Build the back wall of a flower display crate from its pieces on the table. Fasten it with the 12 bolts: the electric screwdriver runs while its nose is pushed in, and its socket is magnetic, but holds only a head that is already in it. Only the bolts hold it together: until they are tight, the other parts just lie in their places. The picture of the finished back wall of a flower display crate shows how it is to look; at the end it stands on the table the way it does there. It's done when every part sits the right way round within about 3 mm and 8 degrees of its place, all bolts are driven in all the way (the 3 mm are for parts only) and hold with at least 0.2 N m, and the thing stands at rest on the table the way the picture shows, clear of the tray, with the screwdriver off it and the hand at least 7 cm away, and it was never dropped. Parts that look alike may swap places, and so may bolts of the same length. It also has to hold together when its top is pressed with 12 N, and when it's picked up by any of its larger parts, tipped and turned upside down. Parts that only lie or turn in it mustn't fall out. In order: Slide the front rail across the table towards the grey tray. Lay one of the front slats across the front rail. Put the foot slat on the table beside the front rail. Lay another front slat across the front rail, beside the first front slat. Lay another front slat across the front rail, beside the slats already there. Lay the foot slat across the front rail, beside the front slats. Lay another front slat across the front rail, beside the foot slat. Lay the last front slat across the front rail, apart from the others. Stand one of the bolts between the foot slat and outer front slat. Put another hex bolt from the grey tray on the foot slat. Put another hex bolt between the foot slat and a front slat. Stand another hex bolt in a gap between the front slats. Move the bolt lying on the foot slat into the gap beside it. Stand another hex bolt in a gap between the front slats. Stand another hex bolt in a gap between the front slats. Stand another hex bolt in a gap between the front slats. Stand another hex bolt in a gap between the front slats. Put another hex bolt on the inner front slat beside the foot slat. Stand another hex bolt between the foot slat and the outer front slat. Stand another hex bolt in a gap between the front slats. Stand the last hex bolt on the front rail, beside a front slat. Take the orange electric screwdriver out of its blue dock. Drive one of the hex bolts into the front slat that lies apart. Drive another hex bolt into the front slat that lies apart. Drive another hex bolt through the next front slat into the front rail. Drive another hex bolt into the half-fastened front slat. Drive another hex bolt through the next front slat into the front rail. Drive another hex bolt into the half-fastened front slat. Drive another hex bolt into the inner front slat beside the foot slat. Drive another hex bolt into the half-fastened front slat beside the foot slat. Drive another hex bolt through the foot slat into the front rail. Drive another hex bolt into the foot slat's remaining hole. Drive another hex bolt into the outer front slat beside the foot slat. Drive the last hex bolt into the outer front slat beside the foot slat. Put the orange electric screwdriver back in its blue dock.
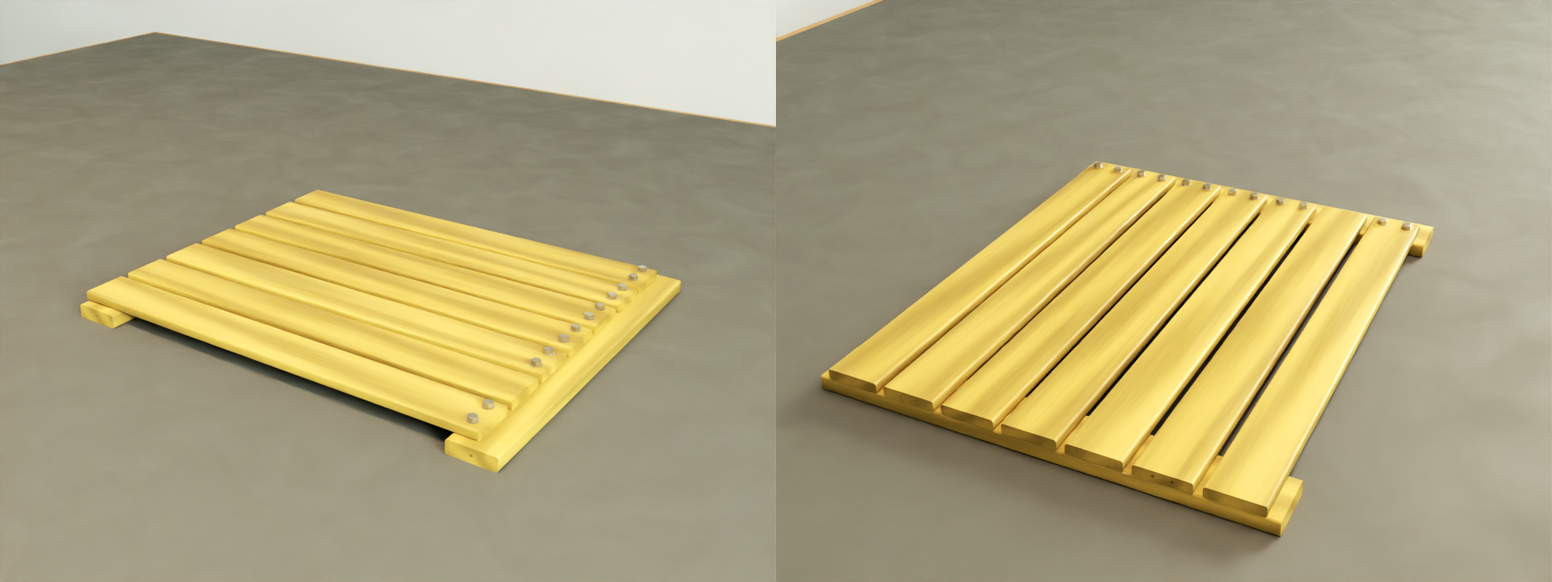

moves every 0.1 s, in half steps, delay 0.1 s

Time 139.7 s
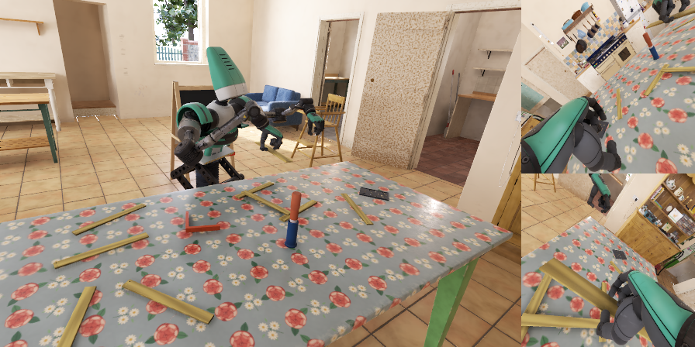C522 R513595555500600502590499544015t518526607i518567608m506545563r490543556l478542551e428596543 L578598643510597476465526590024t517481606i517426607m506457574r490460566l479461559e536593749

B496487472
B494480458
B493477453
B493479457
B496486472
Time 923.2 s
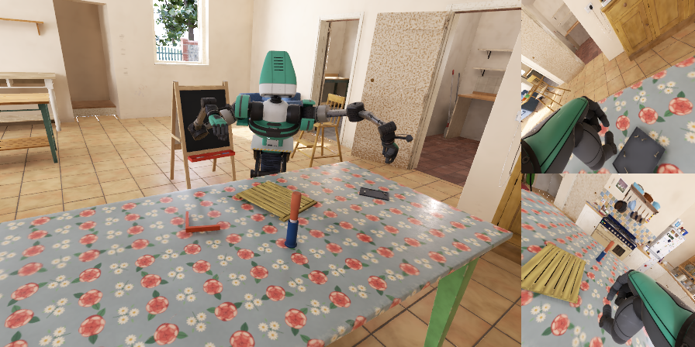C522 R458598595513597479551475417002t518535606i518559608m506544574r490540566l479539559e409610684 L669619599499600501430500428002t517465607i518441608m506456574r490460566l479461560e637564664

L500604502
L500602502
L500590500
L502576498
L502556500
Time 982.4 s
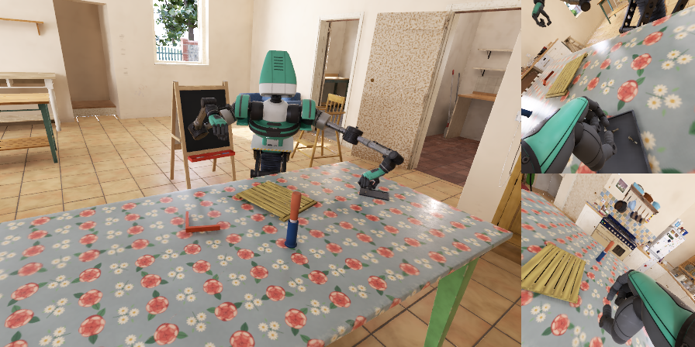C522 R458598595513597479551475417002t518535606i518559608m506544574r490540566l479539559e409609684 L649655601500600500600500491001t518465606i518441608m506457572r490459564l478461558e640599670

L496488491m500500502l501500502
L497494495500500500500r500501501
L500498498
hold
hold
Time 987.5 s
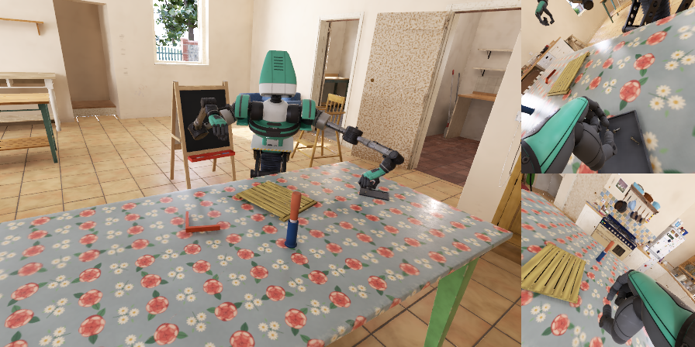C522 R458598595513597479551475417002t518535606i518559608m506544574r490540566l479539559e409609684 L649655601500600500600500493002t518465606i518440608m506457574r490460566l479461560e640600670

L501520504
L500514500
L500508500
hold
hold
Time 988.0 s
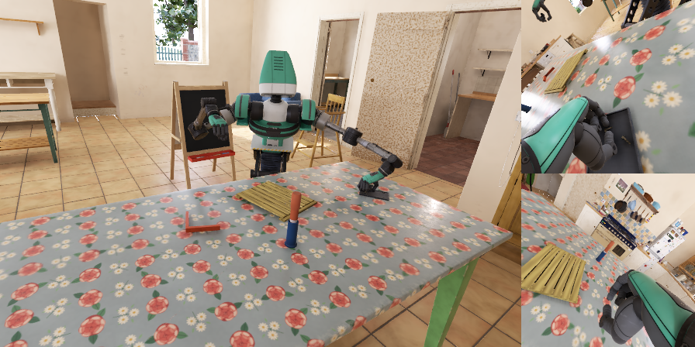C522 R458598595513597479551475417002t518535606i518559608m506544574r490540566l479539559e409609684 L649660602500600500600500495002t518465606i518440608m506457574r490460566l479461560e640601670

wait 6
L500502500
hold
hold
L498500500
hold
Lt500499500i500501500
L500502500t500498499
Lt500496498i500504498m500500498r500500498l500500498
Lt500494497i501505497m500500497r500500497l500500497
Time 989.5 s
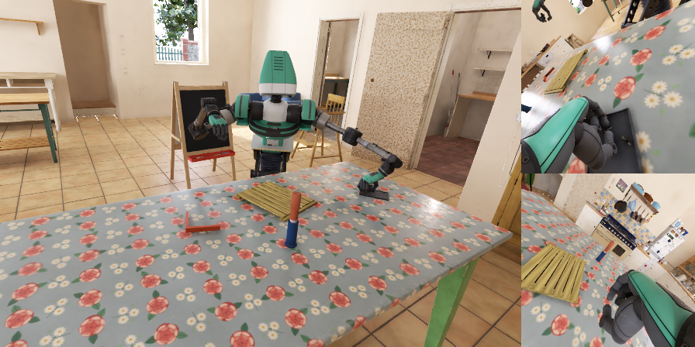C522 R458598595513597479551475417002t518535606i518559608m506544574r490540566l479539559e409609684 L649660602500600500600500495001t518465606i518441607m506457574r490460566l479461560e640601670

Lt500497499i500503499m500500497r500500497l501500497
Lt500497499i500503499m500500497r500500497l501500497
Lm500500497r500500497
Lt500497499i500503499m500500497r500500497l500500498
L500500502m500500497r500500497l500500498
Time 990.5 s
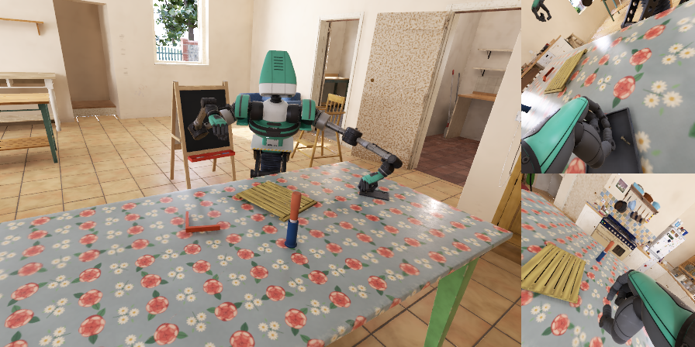C522 R458598595513597479551475417002t518535606i518559608m506544574r490540566l479539559e409609684 L649661602500600500600500495000t518460605i519446606m506457565r490460558l479460553e640602670

Lt501496498m500499499r499498499
Li501504498
Ll500499499
hold
hold
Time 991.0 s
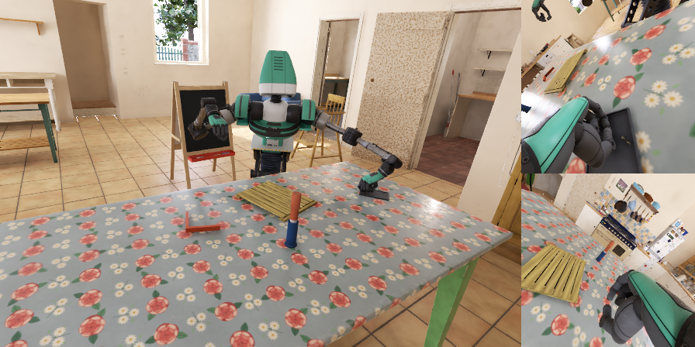C522 R458598595513597479550475417002t518535606i518559608m506544574r490540566l479539559e409609684 L649661602500600500600500495000t518460605i520446606m506455563r490457556l478458551e640602670

Lr500500499
hold
Le479542496
hold
hold
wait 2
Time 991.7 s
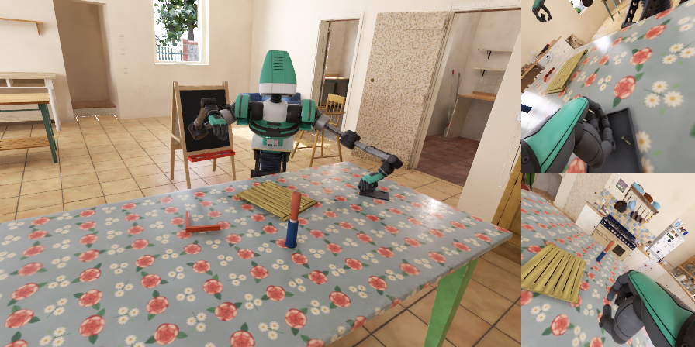C522 R458598595513597479550475417002t518535606i518559608m506544574r490540566l479539559e409609684 L649661602499600500600501495000t518460605i520446606m506455563r490457556l478458551e637607670

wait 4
L502500502
L502494502
L500486500
L496478499
L489474496
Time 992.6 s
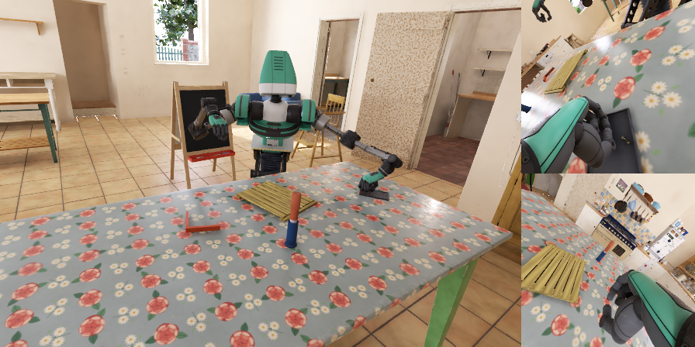C522 R458598595513597479551475417002t518535606i518559608m506544574r490540566l479539559e409609684 L649660602500600500600500495000t518460605i520446607m506455563r490457556l478458551e638606670

L482470494
L474470491
L465474487
L457478482500498500500
L453482481500496500500
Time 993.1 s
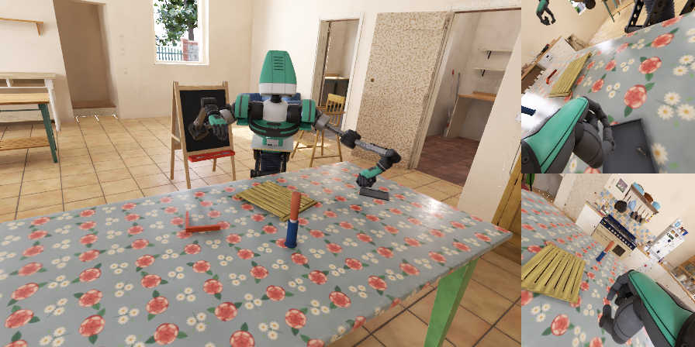C522 R458598595513597479551475417002t518535606i518559608m506544574r490540566l479539559e409609684 L643652600500600500600500494000t518460605i520446607m506455563r490457556l478458551e638606671

L449488480498494500500
L446492479498492500500
L444496477498488500500
L442500477500486500500
L440500478500486500500
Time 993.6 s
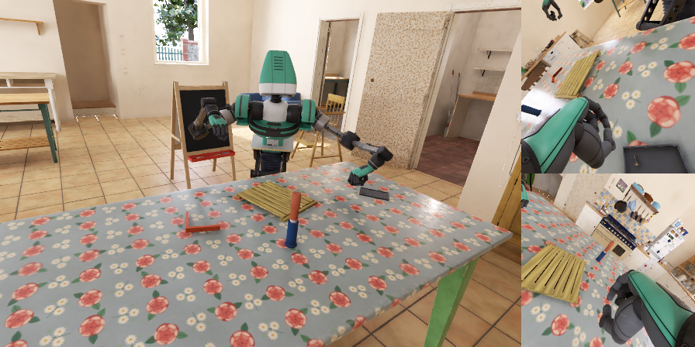C522 R458598595513597479551475417002t518535606i518559608m506544574r490540566l479539559e409609684 L629649594501600499600499501000t518460605i520446607m506455563r490457556l478458551e637609671

L440500478498486500500
L439502480498486500500
L439502480498486500500
L442500477498486500500
L444498475498486500500
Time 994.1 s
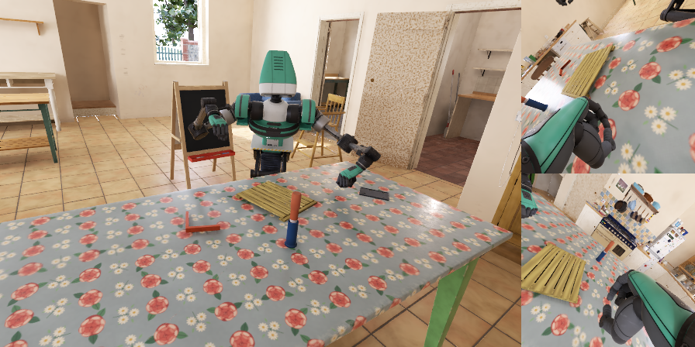C522 R458598595513597479551475417002t518535606i518559608m506544574r490540566l479539559e409609684 L613650588501600499599499514000t518460605i520446607m506455563r490457556l478458551e634613670

L444498475498486500500
L442498475498486500500
L440500478498486500500
L438502478498486500500
L440502478498486498500
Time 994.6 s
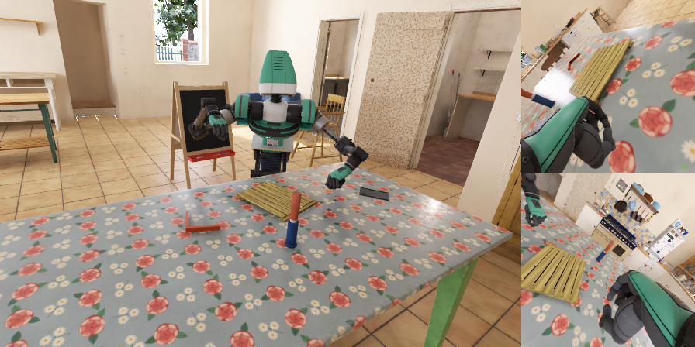C522 R458598595513597479551475417002t518535606i518559608m506544574r490540566l479539559e409609684 L598650582501600498596499527000t518460605i520446607m506455563r490457556l478458551e629616666

L442502477498486498500
L444500477498486500500e483504485
L444500477498486500500
L442500477498486500500
L440502478498486498500
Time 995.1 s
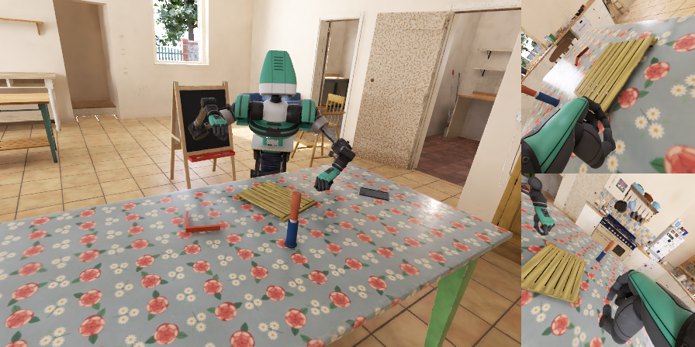C522 R458598595513597479551475417002t518535606i518559608m506544574r490540566l479539559e409609684 L582651575502600497592499540000t518460605i520446607m506455563r490457556l478458551e624618662

L440502478498486498500
L441502480498486500500
L441502480498486500500
L441500480498486500500
L442500477498486498500
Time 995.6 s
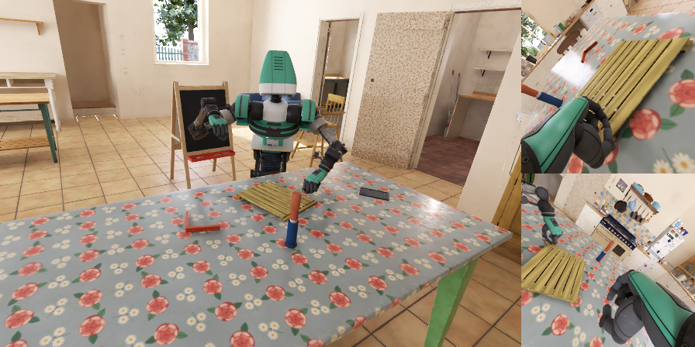C522 R458598595513597479551475417002t518535606i518559608m506544574r490540566l479539559e409609684 L566651569503600497586499551000t518460605i520446607m506455563r490457556l478458551e615620657

L442500477498486498500
L440504478498486500500
L440502478498486500500
L442502477498486498500
L444502477498486498500
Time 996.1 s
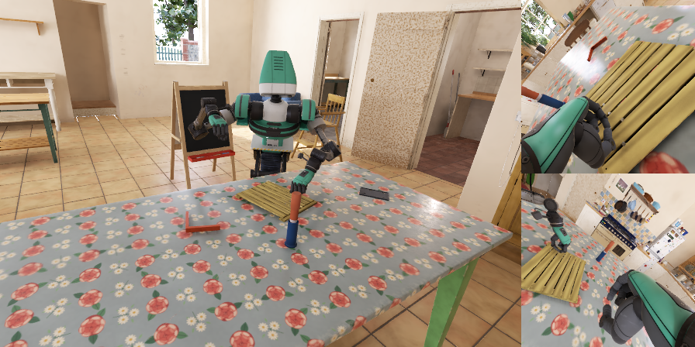C522 R458598595513597479551475417002t518535606i518559608m506544574r490540566l479539559e409609684 L550652563504600497578499562000t518460605i520446607m506455563r490457556l478458551e605620651

L442502477498486500500
L444498479498486500500
L452498484496488499500
L462498485496490499500
L475498489498494500500i500504498
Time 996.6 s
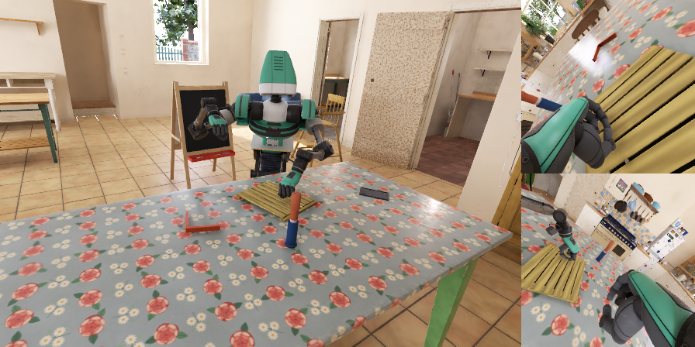C522 R458598595513597479551475417002t518535606i518559608m506544574r490540566l479539559e409609684 L536652557505600496570499571000t518460605i520446607m506455563r490457556l478458551e593618646

L485498495
L495498497500498500500
L498498500
hold
hold
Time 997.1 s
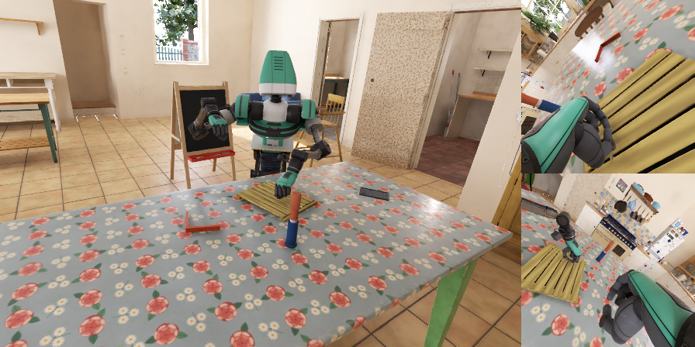C522 R458598595513597479551475417002t518535606i518559608m506544574r490540566l479539559e409609684 L532652555505600496567500574000t518460605i519447607m506455563r490457556l478458551e590617645

hold
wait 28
Li501505498
L500500500
L498502500
L496506503t500495498i501504497
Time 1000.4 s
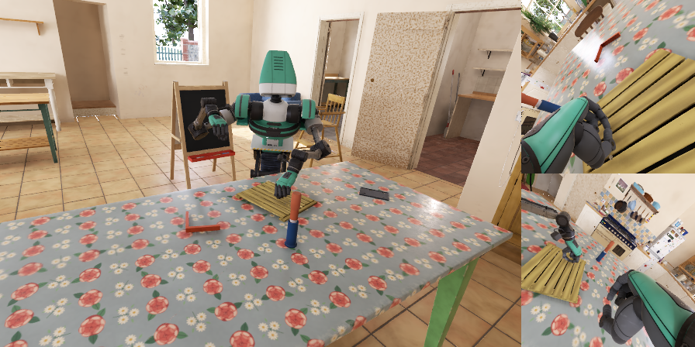C522 R458598595513597479551475417002t518535606i518559608m506544574r490540566l479539559e409609684 L532652555505600495567500574000t518460605i519447607m506455563r490457556l478458551e590617645

L495512505
L493516506
L493516506500502500500
L496514503
L500510502
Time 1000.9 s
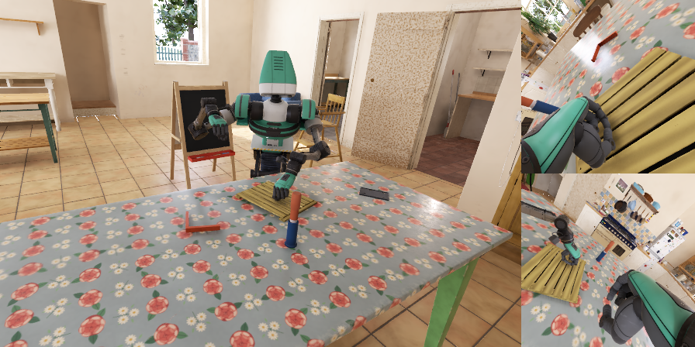C522 R458598595513597479551475417002t518535606i518559608m506544574r490540566l479539559e409609684 L530656557505600495568500573000t518459605i519447607m506455563r490457556l478458551e589619646

Lt500497499i500504498
L500500500t500499499i500501499
Lt500501500i500499500
Lt500502500i500498500
Lt500502500i500498500
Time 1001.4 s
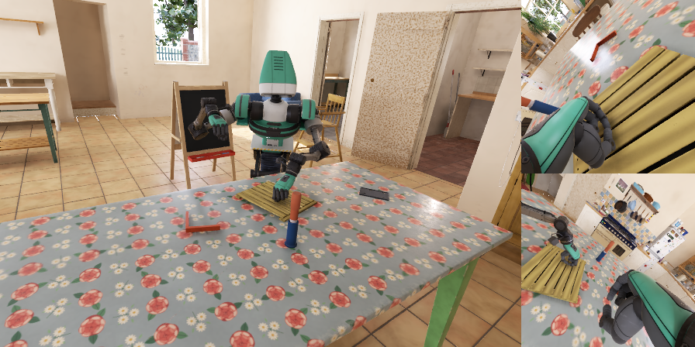C522 R458598595513597479551475417002t518535606i518559608m506544574r490540566l479539559e409609684 L530657557505600495568500573000t518460605i519446607m506455563r490457556l478458551e589619646

Lt500502500i500497500m500501504r500502502l500501501
Lt500503501i500497501m500500506r500502506l501502505
Lt500504501i499496501m500500506r500500505l500502504
Lt500504501m500500506r500501503l501502504
Lm500501505r500500502l500501504
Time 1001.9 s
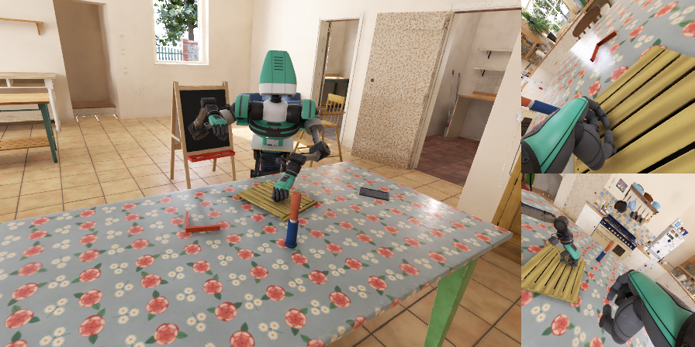C522 R458598595513597479551475417002t518535606i518559608m506544574r490540566l479539559e409609684 L530657557505600495568500573001t518464606i519441608m506456569r490459561l478460555e589619646

Lm500500502r500500502l501500504
Lm500500502r500500502
Lr500500502
Lr500500502l500500501
Lr500500502
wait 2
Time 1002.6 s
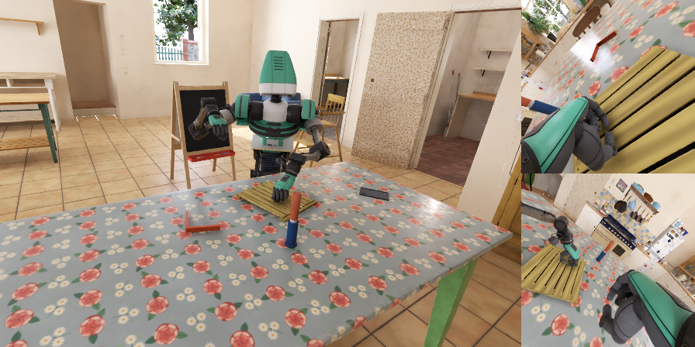C522 R458598595513597479551475417002t518535606i518559608m506544574r490540566l479539559e409609684 L530657557505600495568500573003t518466607i518440608m506456574r490459565l479461560e589619646

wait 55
L500498500
L502490500
L502478500i500501500
L511472504498496500500t500499500
L523472512498492502500
L543478522501486504500
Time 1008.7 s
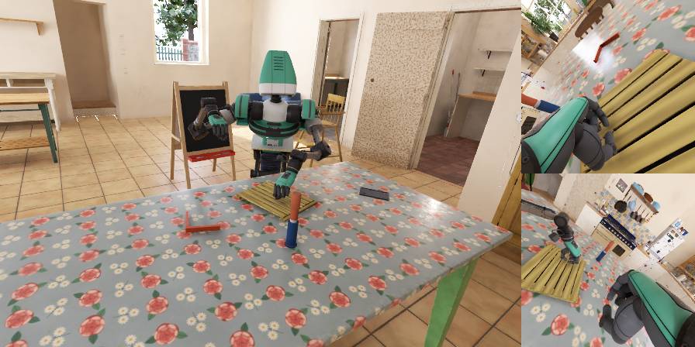C522 R458598595513597479551475417002t518535606i518559608m506544574r490540566l479539559e409609684 L532653557505600495567501575002t518466606i518441608m506456574r490459566l479461560e590619646

L563482528501480504500
L578492533501474506500
L587498537501470506500e575518546
L592502538501468506500
L594504539501468506500
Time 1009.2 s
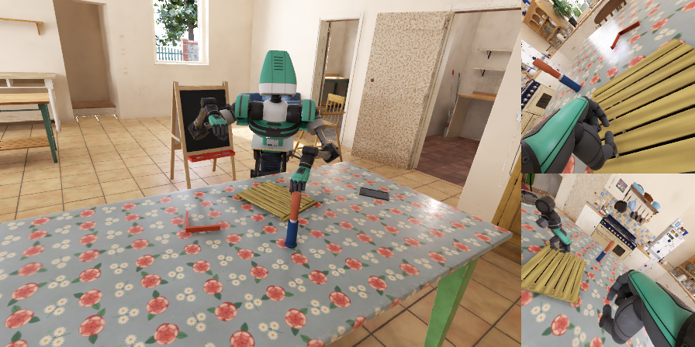C522 R458598595513597479551475417002t518535606i518559608m506544574r490540566l479539559e409609684 L550650565501600495548504587002t518465606i518441608m506456574r490459566l479461560e606624654

L596506539501468506500
L596508537501468506500
L596508537502468508500
L594506539502468508500
L594504539501468506500
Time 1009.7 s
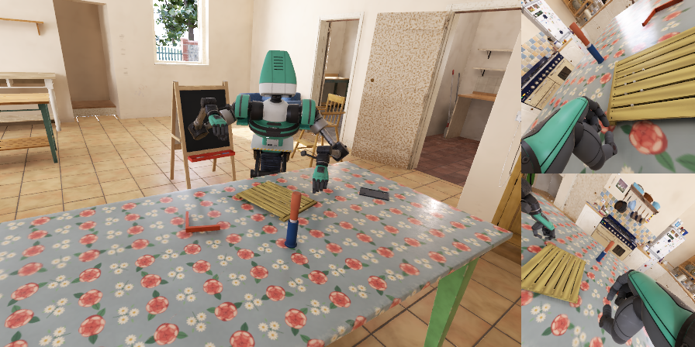C522 R458598595513597479551475417002t518535606i518559608m506544574r490540566l479539559e409609684 L576651575496600495520506598002t518465606i518441608m506456574r490459566l479461560e624626670

L596504541501468506500
L599504543501468506500
L595502543501470506500
L593502544501470506500
L595504543501468506500
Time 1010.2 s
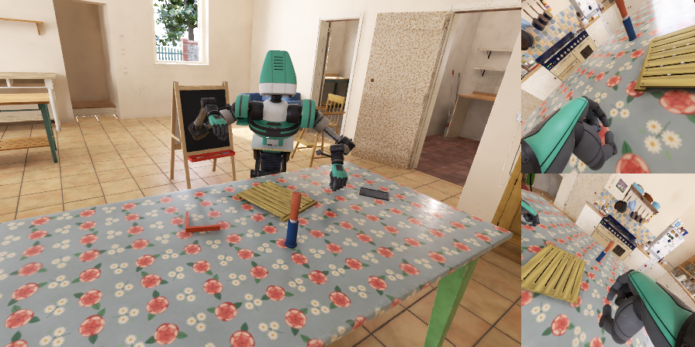C522 R458598595513597479551475417002t518535606i518559608m506544574r490540566l479539559e409609684 L601652587492599493491507599002t518465606i518441608m506456574r490459566l479461560e638621689

L596504541501468506500
L596504539501468506500
L596506539501468506500
L594508539501468506500
L595506541501468506500
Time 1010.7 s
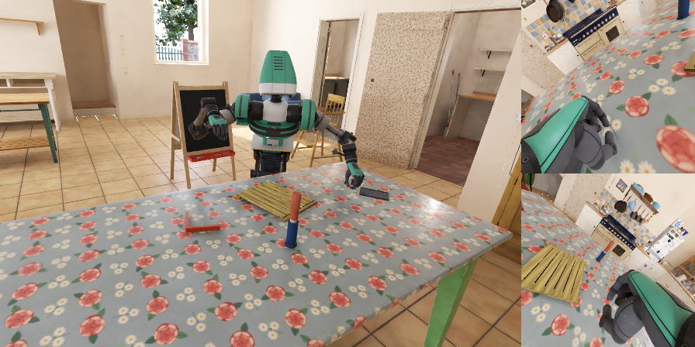C522 R458598595513597479550475417002t518535606i518559608m506544574r490540566l479539559e409609684 L626653597488599489462505592002t518465606i518441608m506456574r490459566l479461560e644616706

L596506541501466506500
L596506541501466506500
L594506539501468506500
L585506537501472506500
L574506533501476504500
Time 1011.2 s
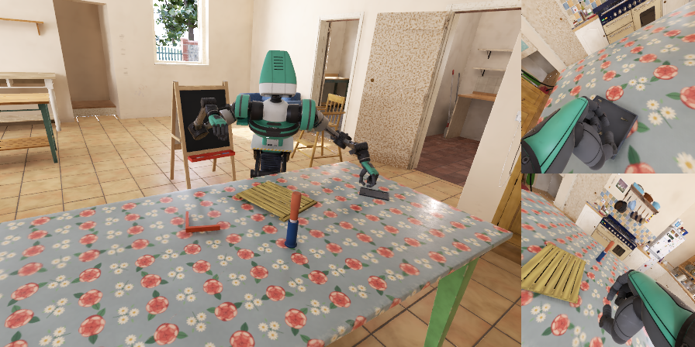C522 R458598595513597479551475417002t518535606i518559608m506544574r490540566l479539559e409609684 L651654608485598486437502577002t518465606i518441608m506456574r490459566l479461560e640621718

L556502525500480502500e497502513
L536500517500486502500
L520500508
hold
L500500502
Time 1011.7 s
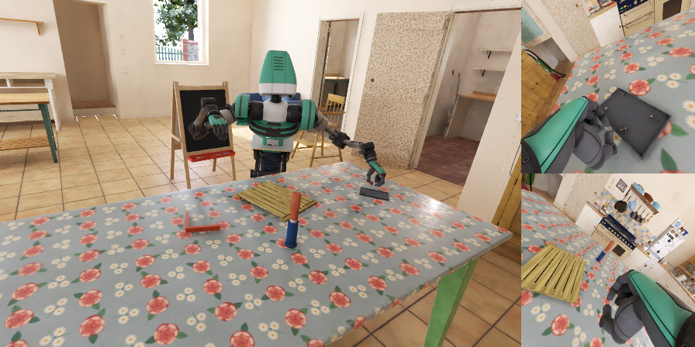C522 R458598595513597479551475417002t518535606i518559608m506544574r490540566l479539559e409609684 L662654612485597484428500569002t518465606i518441608m506456574r490459566l479461560e639622721

hold
hold
L500500500
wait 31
L495502497500498500500
L488506490
L482510483
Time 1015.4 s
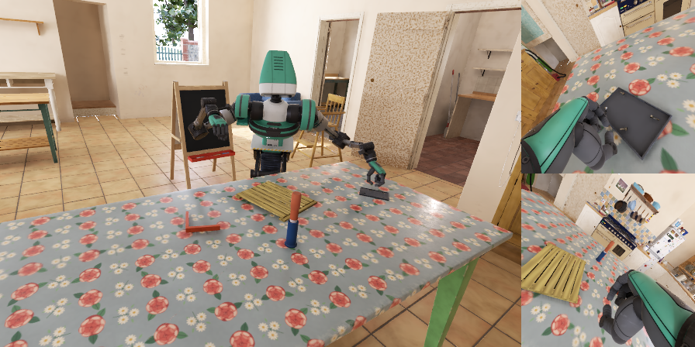C522 R458598595513597479551475417002t518535606i518559608m506544574r490540566l479539559e409609684 L661655612485597484427500569002t518465606i518441608m506456574r490459566l479461560e639622721

L477514480
L483518485
L490518492
L496518499
L498514500
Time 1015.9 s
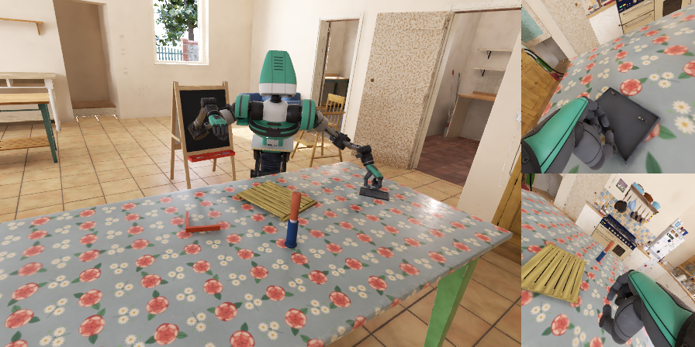C522 R458598595513597479551475417002t518535606i518559608m506544574r490540566l479539559e409609684 L657659609485598484427500568002t518465606i518441608m506456574r490459566l479461560e639623718

hold
hold
L500502500
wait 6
Lt499501501
Lt499501500
Lt500499499i501503498l500500499
Lt500497498i501505497m500500497r500500497l500500497
Lt500495498i501506497l501500497
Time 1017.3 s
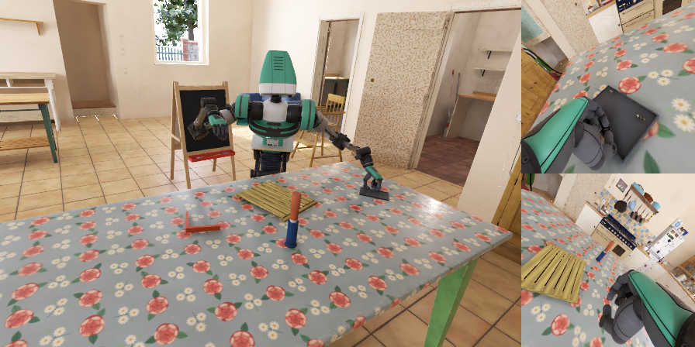C522 R458598595513597479550475417002t518535606i518559608m506544574r490540566l479539559e409609684 L657661608485598484427500568000t518465605i519442607m506456574r490459565l479461559e639623718

Lm500500497r500500497
Lt500497499i500503499m500500497r500500497l501499498
Lt500497499i500502500m500500497l500500498
L500500500i500502500m500500497r500500497l500500498
Lt500498500m500500497r500499497l500500498
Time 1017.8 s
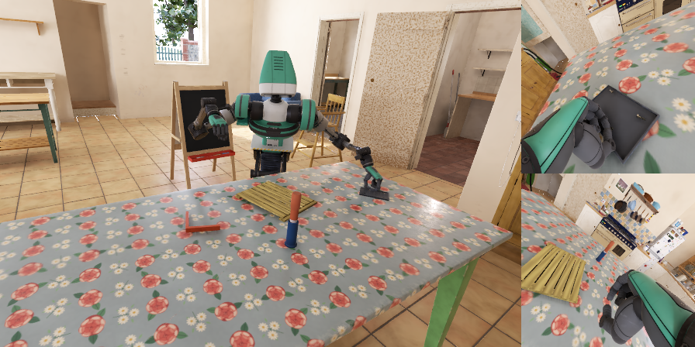C522 R458598595513597479551475417002t518535606i518559608m506544574r490540566l479539559e409609684 L657661608485598484427500568000t518460604i519447605m507456569r490459561l479460555e639623718

L500502500t500499501i500501501m500500497l500499498
Lt500500501r500499498
Li500500501m500499499r500499499l500499499
Lt500498499i500501500m500500501r500499500
L500502500r500500501l500500501
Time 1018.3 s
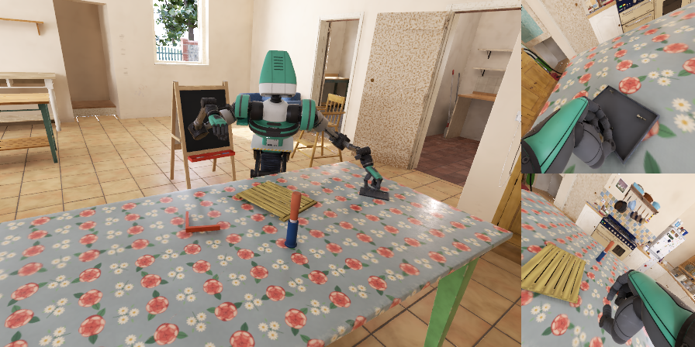C522 R458598595513597479551475417002t518535606i518559608m506544574r490540566l479539559e409609684 L657661608485597483427501568000t517460605i519448606m507456565r490458558l479459553e639623718

hold
hold
Lm500500501
Lt501498500r500500501
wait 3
Le450562484
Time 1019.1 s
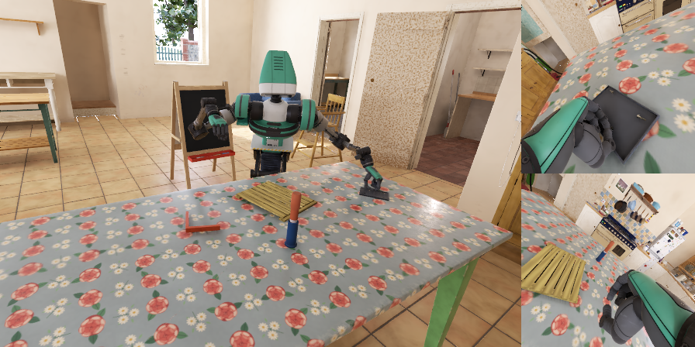C522 R458598595513597479551475417002t518535606i518559608m506544574r490540566l479539559e409609684 L657660608485597483427500568000t518460605i519448606m507456567r490458560l478459554e639623718

hold
Li500502500
hold
L500502502
Lt500498499
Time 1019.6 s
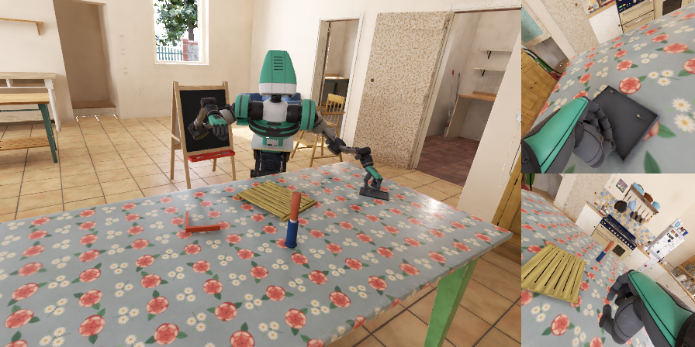C522 R458598595513597479551475417002t518535606i518559608m506544574r490540566l479539559e409609684 L657660608485597483427501568000t518460605i519448606m507456567r490458560l478459554e632631716

hold
hold
hold
hold
hold
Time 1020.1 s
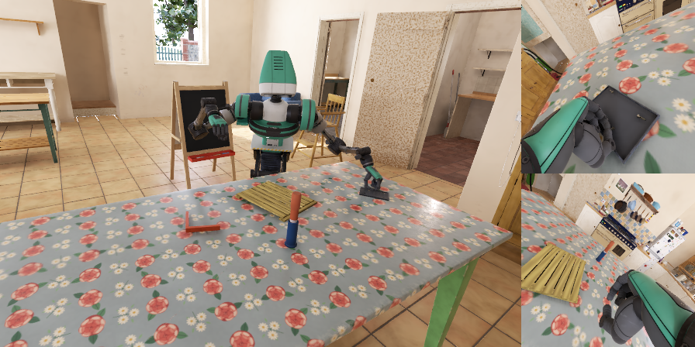C522 R458598595513597479550475417002t518535606i518559608m506544574r490540566l479539559e409609684 L657660609485597483427500568000t518460605i519448606m507456567r490458560l478459554e632631716

hold
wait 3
L500500500t500499499i500501500m500500502r500501501l500501501
L500498500t500502500i499496501m499499503r500502503l501502503
L500492500t500505501i499493501m499500504r500502504l500501503
L500486502t500505501m500499504
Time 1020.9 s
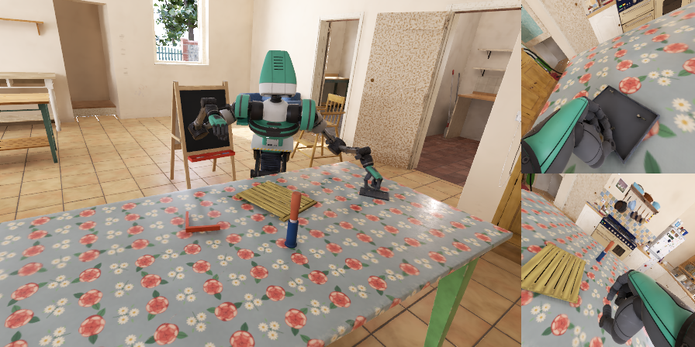C522 R458598595513597479551475417002t518535606i518559608m506544574r490540566l479539559e409609684 L657660609485598484427500568000t517460605i519447607m507456568r490459561l479460555e632631716

L505482505m500500502r500500502l500500502
L510480510m500500502r500500502
L513482514m500500502l500500502
L515486515r500499502l500500502
L513492516m500500501
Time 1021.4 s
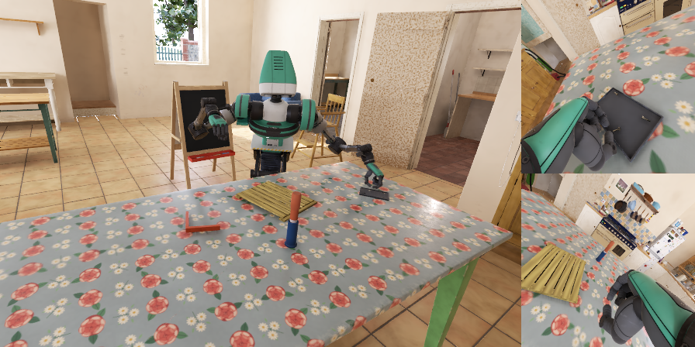C522 R458598595513597479551475417002t518535606i518559608m506544574r490540566l479539559e409609684 L658657610485598484427500568001t517465606i518441607m506456572r490460565l479461558e633630717

L511496512
L506498507
hold
L500500502
hold
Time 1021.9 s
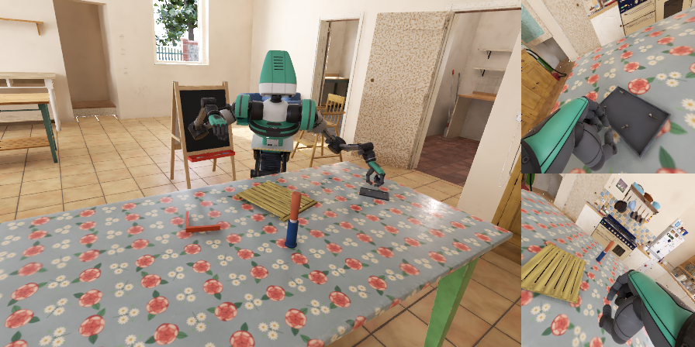C522 R458598595513597479551475417002t518535606i518559608m506544574r490540566l479539559e409609684 L661655613485598484427500568002t517465606i518441607m506456574r490459566l478461560e633630719

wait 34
L497500495
L492502491
L487506484
L479510480
L480512482
